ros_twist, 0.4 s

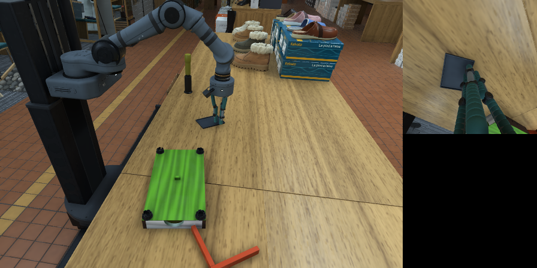R 652 34 25, 0 0 -100, 100 9 0, 16. Base. Camera 708 -931 610, -12 81 -57, 99 15 2

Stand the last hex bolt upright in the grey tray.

twist: {linear: {x: -0.005, y: 0.005, z: 0.000}, angular: {x: 0.00, y: 0.00, z: 0.00}}
gripper: {position: 0.016}
cmd_vel: {linear: {x: 0.000, y: 0.000}, angular: {z: 0.000}}
